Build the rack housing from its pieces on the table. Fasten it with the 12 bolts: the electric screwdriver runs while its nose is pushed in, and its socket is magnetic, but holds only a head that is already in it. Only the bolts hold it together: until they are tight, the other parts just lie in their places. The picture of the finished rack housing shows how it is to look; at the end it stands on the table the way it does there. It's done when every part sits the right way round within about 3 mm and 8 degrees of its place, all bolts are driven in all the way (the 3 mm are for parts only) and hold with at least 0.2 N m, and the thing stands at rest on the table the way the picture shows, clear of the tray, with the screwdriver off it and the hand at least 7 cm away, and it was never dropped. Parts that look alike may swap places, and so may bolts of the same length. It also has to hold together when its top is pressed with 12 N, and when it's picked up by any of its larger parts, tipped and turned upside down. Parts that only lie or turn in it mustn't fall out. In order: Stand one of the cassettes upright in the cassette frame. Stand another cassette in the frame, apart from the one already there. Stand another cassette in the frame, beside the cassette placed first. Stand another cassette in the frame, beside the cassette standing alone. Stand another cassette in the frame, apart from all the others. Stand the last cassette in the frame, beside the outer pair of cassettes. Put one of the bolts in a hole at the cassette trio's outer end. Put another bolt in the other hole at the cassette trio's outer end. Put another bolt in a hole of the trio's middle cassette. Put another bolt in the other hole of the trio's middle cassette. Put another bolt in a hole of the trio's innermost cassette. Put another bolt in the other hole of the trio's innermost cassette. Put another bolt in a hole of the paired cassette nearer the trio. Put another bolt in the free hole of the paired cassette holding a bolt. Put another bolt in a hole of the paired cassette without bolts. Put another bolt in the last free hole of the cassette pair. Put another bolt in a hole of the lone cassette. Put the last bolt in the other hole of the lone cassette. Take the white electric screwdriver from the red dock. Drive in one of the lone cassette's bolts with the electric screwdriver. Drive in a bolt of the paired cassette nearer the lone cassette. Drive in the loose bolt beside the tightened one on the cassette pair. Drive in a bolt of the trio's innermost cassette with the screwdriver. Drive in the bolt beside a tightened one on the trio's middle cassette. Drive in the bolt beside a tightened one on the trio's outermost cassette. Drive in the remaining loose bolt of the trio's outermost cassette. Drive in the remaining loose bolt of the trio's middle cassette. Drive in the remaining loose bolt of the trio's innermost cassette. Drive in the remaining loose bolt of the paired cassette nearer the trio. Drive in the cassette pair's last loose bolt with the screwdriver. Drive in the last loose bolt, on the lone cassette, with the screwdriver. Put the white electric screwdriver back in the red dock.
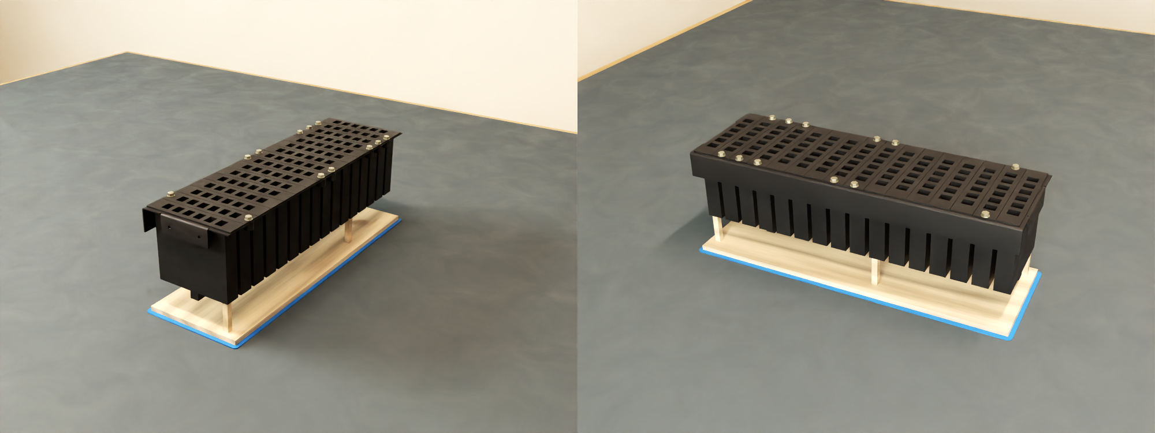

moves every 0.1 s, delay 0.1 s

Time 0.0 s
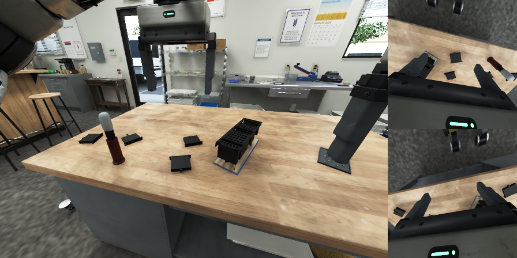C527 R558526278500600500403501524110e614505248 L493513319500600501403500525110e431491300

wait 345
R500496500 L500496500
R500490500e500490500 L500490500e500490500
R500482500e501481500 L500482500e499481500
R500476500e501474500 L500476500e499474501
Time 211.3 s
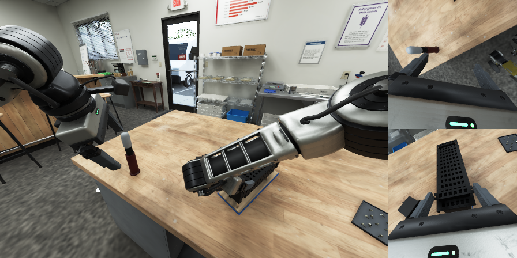C527 R539586334568552552561501421093e556514288 L451549321510591540530536412108e383531281

R500506500
R499504500
R499503500500500500514
R500501500500500500510
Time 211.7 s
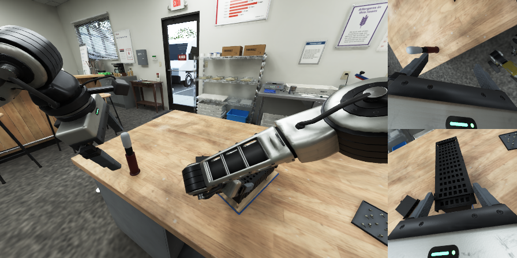C527 R539589334568552552561501421093e556516288 L451549321510591540530536412108e383531281

R500501500
hold
hold
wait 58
R500498500
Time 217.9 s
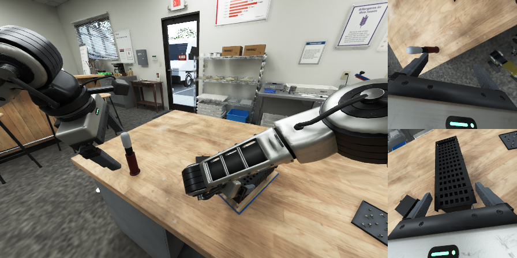C527 R539589334568552552561501421103e556516288 L451549321510591540530536412108e383531281

R499496499
R498493499499499500505
R498490499498498499500
R497487500496495498500
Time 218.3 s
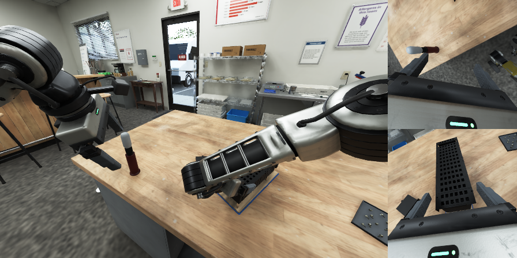C527 R539587333567552552562500421108e556515288 L451549321510591540530536412108e383531281

R495485501492492496500
R494486503487487494500
R494489505482482492500
R494492508480479490500
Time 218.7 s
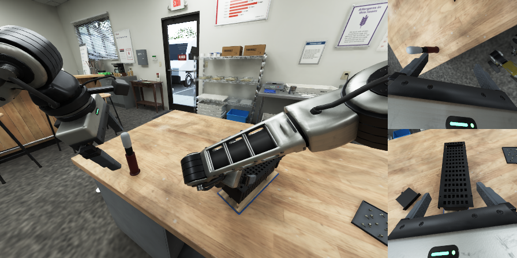C527 R537581334563556554572485433108e557510286 L451549321510591540530536412108e383531281

R494494510479476489500
R494496511478474488500
R493497512479473487500e504491495
R492498513480472487500
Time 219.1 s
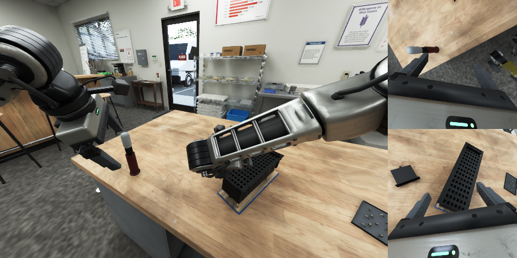C527 R534579339553564556585456471108e560506284 L451549321510591540530536412108e383531281

R491498515481471486500
R491498516483471486500
R491500516484471486500
R491500517485470485500
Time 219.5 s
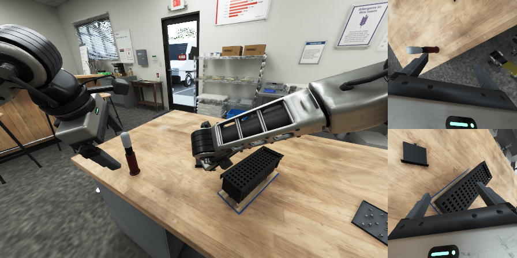C527 R530578345542570558576438520108e561504283 L451548321510591540530536412108e383530281

R490501517486469485500
R490502517487469484500
R490504517489469484500
R490505518490469484500e497503502
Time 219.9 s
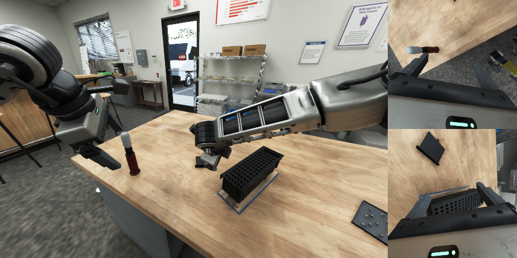C527 R526579352531574560542433561108e562505284 L451548321510591540530536412108e383530281

R490506518491468483500
R489507518492468483500
R490508518493469482500
R491508518495469482500
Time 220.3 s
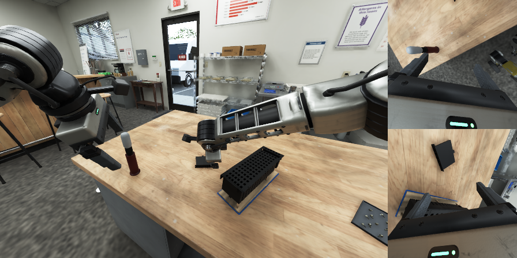C527 R521582360521575562493437578108e561508285 L451549321510591540530536412108e383531281

R490510517496468482500
R492512516496468481500e502518506
R493515515497469480500
R493516514498470480500e501519506
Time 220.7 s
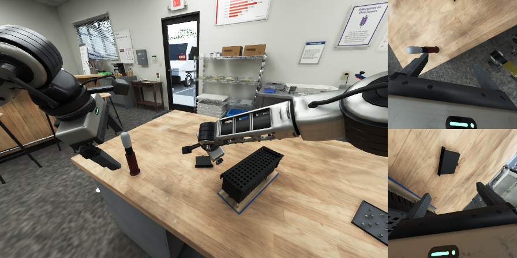C527 R517586367512575565443451566108e560513287 L451548321510591540530536412108e383530281

R492516513499469480500e501519506
R493518511500470480500e502521505
R494520510501471479500e501522504
R495520508502473480500
